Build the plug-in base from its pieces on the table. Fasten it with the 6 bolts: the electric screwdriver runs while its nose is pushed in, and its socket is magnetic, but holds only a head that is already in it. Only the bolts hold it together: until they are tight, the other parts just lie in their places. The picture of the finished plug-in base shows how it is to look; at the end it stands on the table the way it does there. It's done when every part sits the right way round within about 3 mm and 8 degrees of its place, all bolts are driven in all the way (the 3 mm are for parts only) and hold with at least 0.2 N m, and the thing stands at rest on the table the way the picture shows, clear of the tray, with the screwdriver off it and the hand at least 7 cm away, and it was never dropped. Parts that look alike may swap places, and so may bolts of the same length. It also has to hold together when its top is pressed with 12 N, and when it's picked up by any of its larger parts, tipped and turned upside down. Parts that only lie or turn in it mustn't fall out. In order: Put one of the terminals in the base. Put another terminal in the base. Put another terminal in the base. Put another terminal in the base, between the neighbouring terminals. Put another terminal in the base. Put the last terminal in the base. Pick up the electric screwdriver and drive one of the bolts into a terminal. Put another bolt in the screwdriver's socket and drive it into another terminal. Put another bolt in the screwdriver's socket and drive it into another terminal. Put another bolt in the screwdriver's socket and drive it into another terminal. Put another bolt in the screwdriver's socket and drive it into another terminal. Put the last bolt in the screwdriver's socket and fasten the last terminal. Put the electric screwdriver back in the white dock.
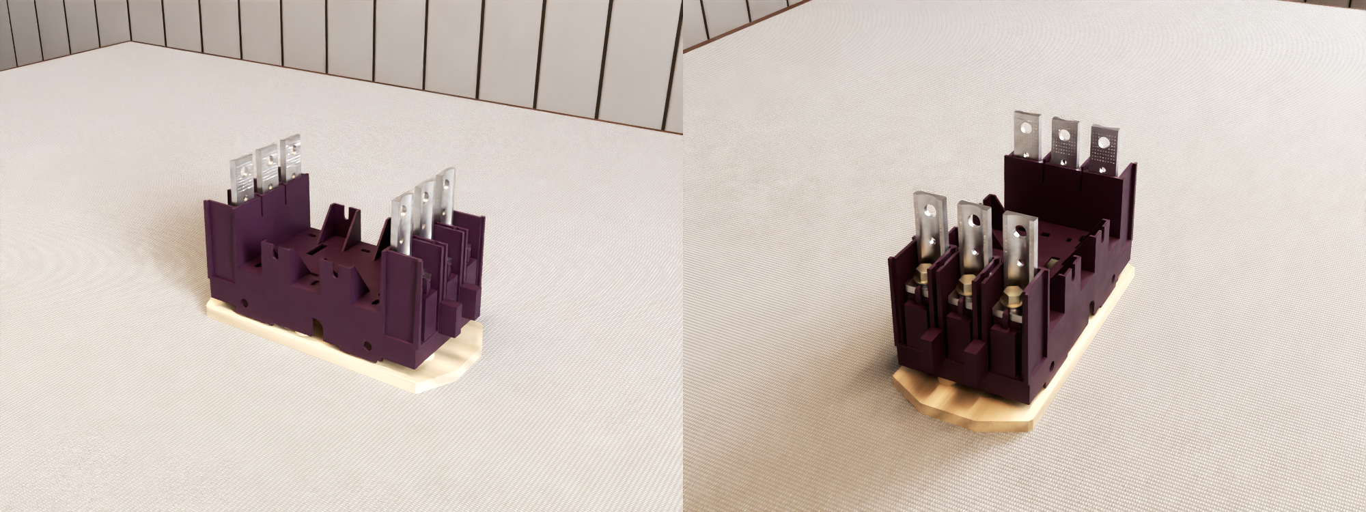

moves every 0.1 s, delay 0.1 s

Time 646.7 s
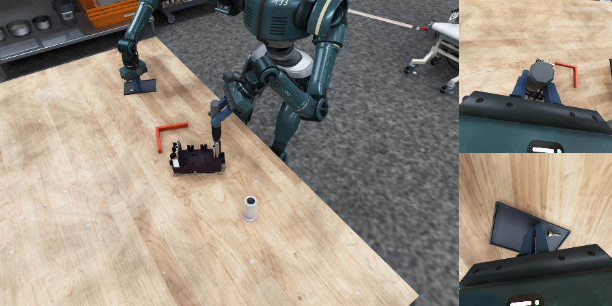C548 R392723547500600500433500426005e422633605 L486661426429568483477501597029e572677459

hold
hold
hold
hold
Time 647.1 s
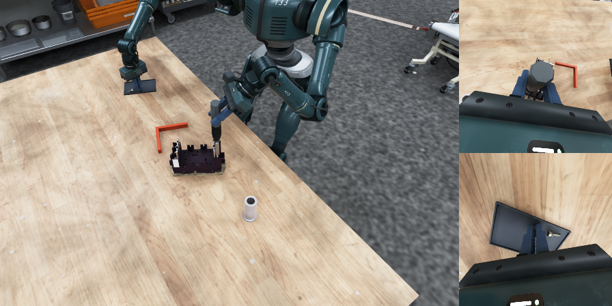C548 R392723547500600500433500426005e422633605 L486661426429568483477501597029e572677459

hold
hold
hold
hold
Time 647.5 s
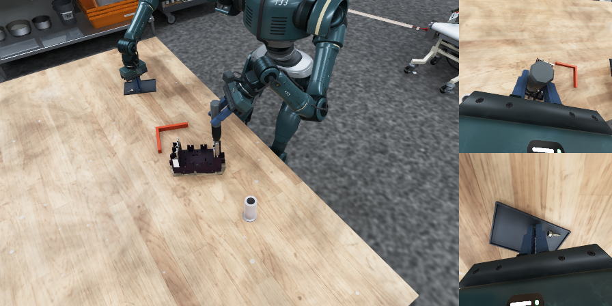C548 R392723547500600500433500426005e422633605 L486661426429568483477501597029e572677459

hold
hold
hold
hold
